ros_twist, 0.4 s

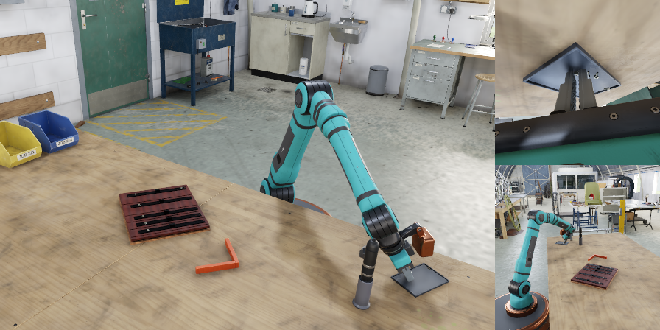R 505 681 18, -32 43 -84, -80 -60 0, 6. Base. Camera 1671 808 858, -77 -47 -43, -54 84 5

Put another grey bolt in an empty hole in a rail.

twist: {linear: {x: -0.002, y: 0.005, z: 0.017}, angular: {x: -0.01, y: 0.00, z: -0.18}}
gripper: {position: 0.005}
cmd_vel: {linear: {x: 0.000, y: 0.000}, angular: {z: 0.000}}
